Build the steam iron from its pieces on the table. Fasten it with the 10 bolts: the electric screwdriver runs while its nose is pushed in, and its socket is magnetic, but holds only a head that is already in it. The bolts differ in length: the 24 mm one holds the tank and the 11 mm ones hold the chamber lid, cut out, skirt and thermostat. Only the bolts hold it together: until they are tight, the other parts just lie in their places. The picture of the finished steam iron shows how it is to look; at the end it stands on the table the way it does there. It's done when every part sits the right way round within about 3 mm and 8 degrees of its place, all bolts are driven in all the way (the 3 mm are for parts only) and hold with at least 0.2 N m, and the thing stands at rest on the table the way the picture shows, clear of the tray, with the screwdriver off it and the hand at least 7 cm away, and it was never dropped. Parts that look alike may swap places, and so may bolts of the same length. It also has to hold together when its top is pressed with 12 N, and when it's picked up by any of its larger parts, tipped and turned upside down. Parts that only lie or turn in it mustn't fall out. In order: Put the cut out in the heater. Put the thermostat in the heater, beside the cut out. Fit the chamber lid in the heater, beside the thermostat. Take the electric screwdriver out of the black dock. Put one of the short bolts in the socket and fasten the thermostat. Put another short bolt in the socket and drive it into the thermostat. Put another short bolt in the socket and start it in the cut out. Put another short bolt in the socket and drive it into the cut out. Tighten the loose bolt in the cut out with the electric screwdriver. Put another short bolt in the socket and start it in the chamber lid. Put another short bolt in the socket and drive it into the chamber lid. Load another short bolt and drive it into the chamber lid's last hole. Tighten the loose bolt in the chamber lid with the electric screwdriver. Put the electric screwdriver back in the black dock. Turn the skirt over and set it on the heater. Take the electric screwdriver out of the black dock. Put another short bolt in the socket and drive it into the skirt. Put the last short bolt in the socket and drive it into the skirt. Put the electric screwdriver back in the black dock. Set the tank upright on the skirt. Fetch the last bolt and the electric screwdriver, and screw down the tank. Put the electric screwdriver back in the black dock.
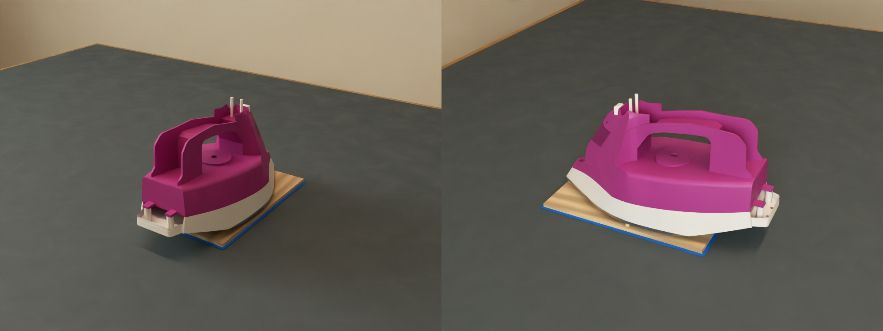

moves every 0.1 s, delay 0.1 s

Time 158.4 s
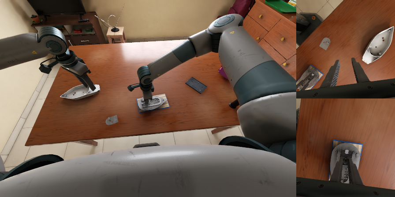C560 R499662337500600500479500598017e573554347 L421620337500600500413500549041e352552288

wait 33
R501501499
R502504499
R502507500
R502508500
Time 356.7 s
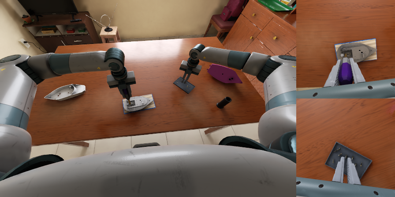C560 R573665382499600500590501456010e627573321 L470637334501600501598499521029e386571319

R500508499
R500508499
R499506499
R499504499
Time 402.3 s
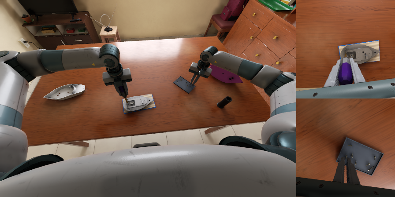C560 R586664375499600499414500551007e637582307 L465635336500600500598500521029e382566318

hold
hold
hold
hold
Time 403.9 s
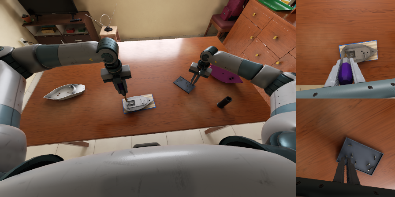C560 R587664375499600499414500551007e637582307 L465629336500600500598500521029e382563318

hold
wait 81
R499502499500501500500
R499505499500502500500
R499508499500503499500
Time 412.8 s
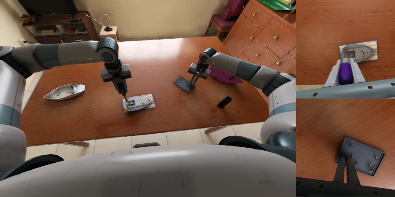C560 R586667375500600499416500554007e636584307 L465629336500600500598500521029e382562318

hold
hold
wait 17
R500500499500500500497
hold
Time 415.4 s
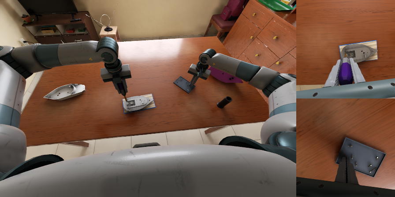C560 R586667375500600500415500553002e637584307 L465629336500600500598500521029e382562318

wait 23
R499495499 L504496500500501500500
R500486499 L513491502500503500500
R495474497499502503500 L526485505500505500500
R486464493497505508500 L538479509500508500500
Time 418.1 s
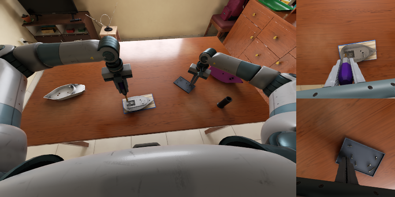C560 R586665375500600500415500553002e637583307 L468627336500600500598500520029e384562319

R471463486494509516500 L547475511500511500500
R455470478490514525500 L552472513500515500500
R445479473486518532500 L554472513501518500500
R442486472482520537500e505514485 L555472513501521499500
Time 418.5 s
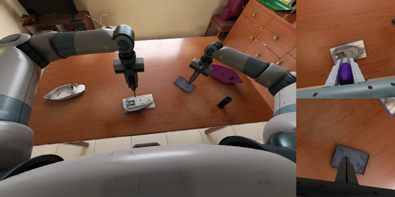C560 R576654370480598494423488563002e639581306 L483620340500600499600500506029e397558327

R445489474479521538500 L556473513501523499500
R448490477477520538500 L556474513500524499500
R450491478475518537500 L557477513500522499500
R450492479473516537500 L557479513500519499500
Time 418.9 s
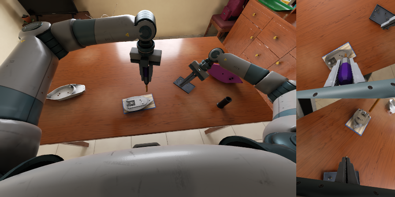C560 R558651362439577482448478583002e641586300 L502612345500600500598500480029e416552334

R448494478471514536500 L556484514501516499500
R444495477471512534500 L552492513501512500500
R445497477475509529500 L541502510501509500500
R449499480480506522500 L525511506
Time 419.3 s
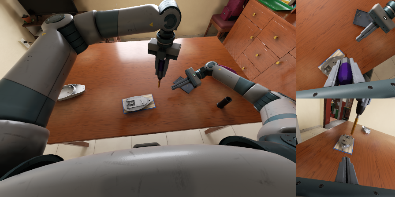C560 R540649355411539475469491595002e635600296 L521608349500600499593500462029e435548337

R459500484487503515500 L510515503
R468501489493501508500 L501516500501501499500
R478502492 L499513499
R487502495 L499508499
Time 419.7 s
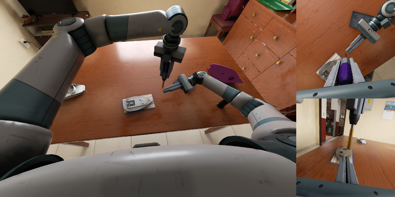C560 R527650350405519474473500596002e628611294 L525613351500600500591500459029e442551337

R493501496 L500504499
hold
hold
R499499499
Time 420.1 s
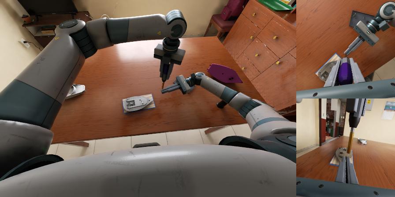C560 R525650349405519474473500596002e626613294 L525615351500600500591500459029e441552337

hold
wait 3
R499499499500500500497
hold
hold
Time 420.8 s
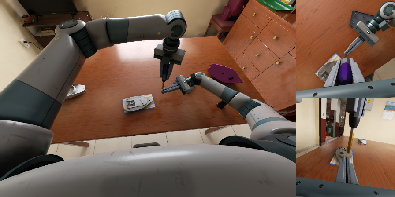C560 R525650349405519474473500596002e626613294 L525615351500600500591500459029e441552337

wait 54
L498500497
L498503495
L497505494
L498506495
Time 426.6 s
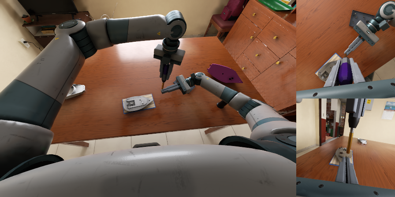C560 R525651349405519474473500596001e626613294 L525615350500600500591500459029e441553337

L498504497
R499498499 L499503498
hold
L499499499
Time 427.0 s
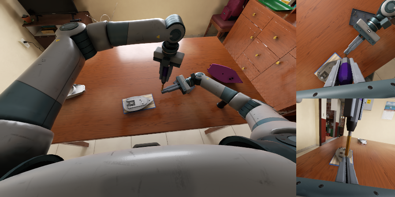C560 R525651349405519474473500596001e626613294 L525618349500600500591500459029e441554337

hold
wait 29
L498500499
L498501499500498500500
L498501499500492500500
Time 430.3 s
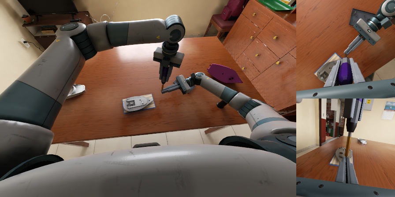C560 R525650349405519474473500596001e626613294 L525618350500600500591500459029e441554337

L499500499500485500500
L499499499500477500500
L499499499500472500500
L499498498500470500500
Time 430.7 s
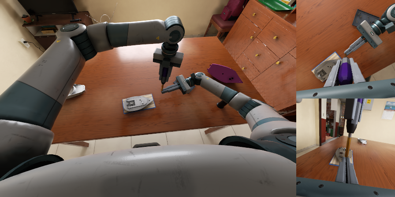C560 R525650349405519474473500596001e626613294 L525619350500600500596500472029e441555337

L499498498500469500500
L498498498500469500500
L498498498500469500500
L499498499500469500500
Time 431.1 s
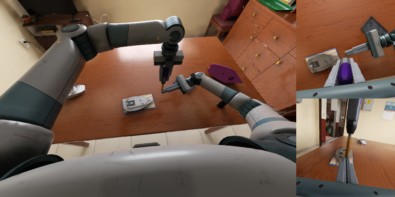C560 R525650349405519474473500596001e626613295 L525619350500600500600500508029e441556337

L499498499500468500500
L499498499500468500500
L499498498500469500500
L499498498500469500500
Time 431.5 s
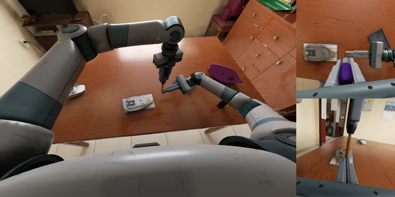C560 R525650349405519474473500596001e626613295 L525619350500600500590500543029e441556337

L499498498500471500500
L499499499500478500500
L499499499500487500500
L499500499500499500500
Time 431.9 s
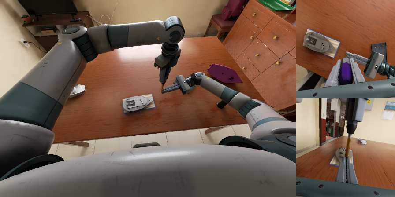C560 R525650349405519474473500596001e626613295 L524619350500600500571500571029e441557337

L499499498500509500500
L499499498500515500500
L499499498500516500500
L499499499500512500500
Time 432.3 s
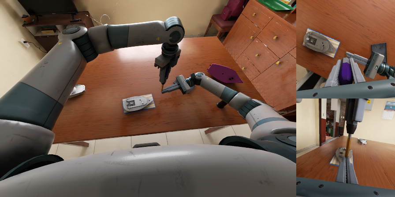C560 R525650349405519474473500596001e626613294 L524619350500600500574500568029e441557337

hold
hold
hold
hold
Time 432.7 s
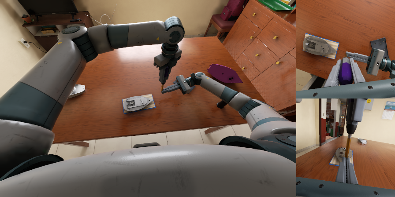C560 R525650349405519474473500596001e626613294 L525619350500600500580500559029e441557337

hold
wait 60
R500499499500500500514
R500499499500500500508
hold
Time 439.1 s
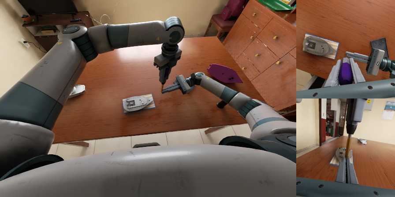C560 R525650349405519474473500596003e626613295 L525619350500600500580500559029e441557337

hold
hold
R505501500499500499500 L499491499
R514503503498501497500 L498483498
R526504508491503490500 L489474495500501500500
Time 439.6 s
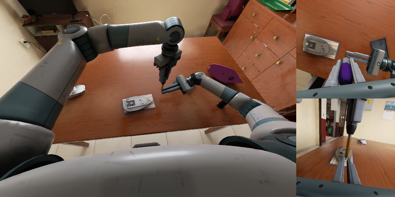C560 R525651349405519474473501596009e626613294 L524619350500600500580500559029e441556337

R535505511482507481500 L476470490500503500500
R538504513474511473500 L460474485500506500500
R536503513470514468500 L448483481500508500500
R532501513469517466500 L441493479499510500500
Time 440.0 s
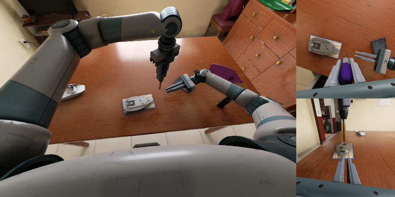C560 R535653353408531475481521596009e631605296 L518611347500600500582500557029e434552337

R528501512470520466500 L439500478499512500500
R526501511471523466500 L439506477499514500500
R525501509473526467500e510461513 L440509477499515500500
R524500509475528467500 L441512477499515501500
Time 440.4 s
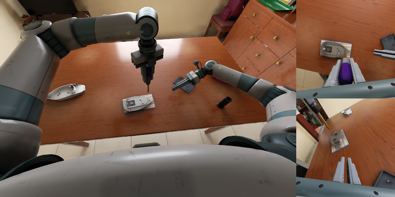C560 R546653357420556478516555582009e638592299 L499610341501600500589499546029e415552334

R523500509477531468500 L441515477499515501500
R523500509479533469500 L443520478500513501500
R524500510481535469500 L446525480500511500500
R524499510484536470500 L455528484500508500500
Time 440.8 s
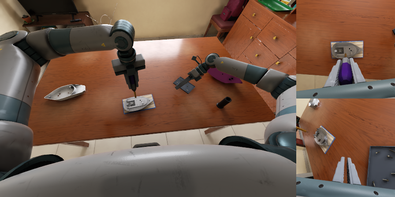C560 R554655360439577483561560552009e641580303 L480616334500600500595500530029e395557327

R525499511486538470500 L466530487499506500500
R527499511489540471500 L480528492
R529499512491541472500 L491523496
R532501514495542473500 L497514498
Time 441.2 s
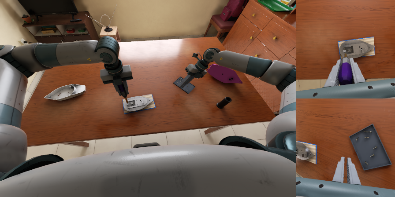C560 R563655364463592490592538508009e641573307 L467626330501600500597499522029e383563319

R535504516497542474500 L499508498
R533510515500538477500
R527517512502533481500 L499500499
R516520507502522487500e489505511
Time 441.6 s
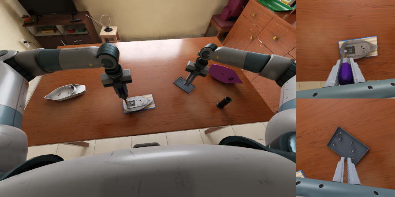C560 R574656369488599496592510462009e638570311 L467631329500600500598500522029e382566318

R508520503502513493500
R503514501501505497500
R500509499
hold
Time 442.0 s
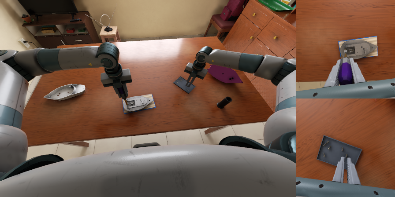C560 R578662371499600499583500444009e636571313 L467630330501600500598500522029e382565318

R499501499
hold
hold
hold
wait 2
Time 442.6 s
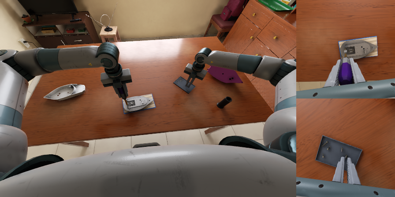C560 R578664371499600499583500444009e636572313 L466630330500600500598500522029e382565318

hold
hold
hold
hold
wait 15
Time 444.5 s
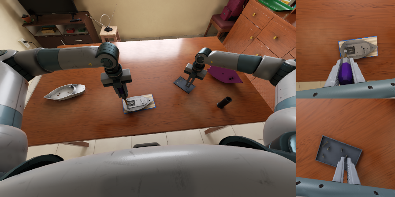C560 R578664371499600499583500444009e636572313 L466630330500600500598500522029e382565318

hold
hold
hold
hold
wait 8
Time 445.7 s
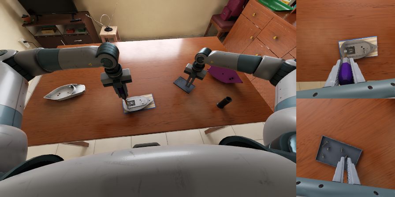C560 R578664371499600499583500444009e636572313 L466630330500600500598500522029e382565318

hold
hold
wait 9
L500500499
L500503499
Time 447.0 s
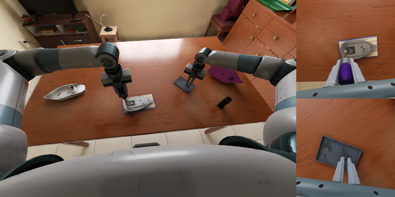C560 R578664371499600499583500444009e636572313 L466630330500600500598500522029e382565318

L500506499
L500506499
L500504499
hold
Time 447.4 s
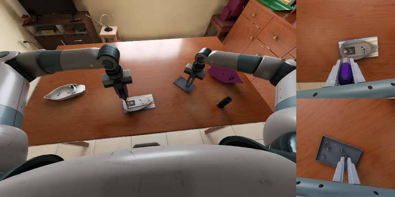C560 R578664371499600499583500444009e636572313 L467632330500600500598500522029e383567318

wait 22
L499499499
L499500499
L499501499
L499501499
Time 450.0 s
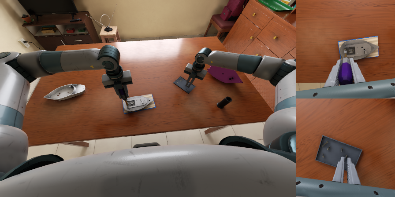C560 R578664371499600499583500444009e636572313 L467633330500600500598500522029e383567318

L499501499
L499501499
hold
hold
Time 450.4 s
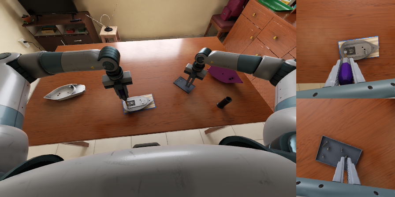C560 R578664371499600499583500444009e636572313 L467634330500600500598500522029e382568317

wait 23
L500499499
L500500499
L500501499
L500501499
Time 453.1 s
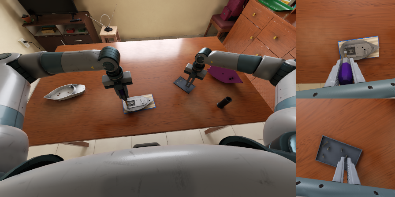C560 R578664371499600499583500444009e636572313 L467634330500600500598500522029e383568317

L500501499
L499501499
hold
hold
